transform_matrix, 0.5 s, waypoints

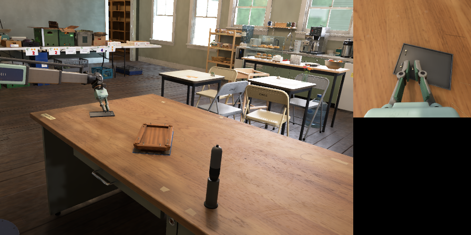R 814 67 29, -11 -69 -71, -99 15 1, 11. Base. Camera -148 -1502 578, 68 66 -31, 71 -70 6
matrix: -0.102 -0.989 -0.107 0.814 -0.704 0.148 -0.694 0.067 0.703 0.005 -0.712 0.029; gripper: 0.011
base: 0.000 0.000 0.000

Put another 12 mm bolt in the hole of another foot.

matrix: -0.069 -0.989 -0.131 0.816 -0.467 0.148 -0.872 0.073 0.882 0.001 -0.472 0.029
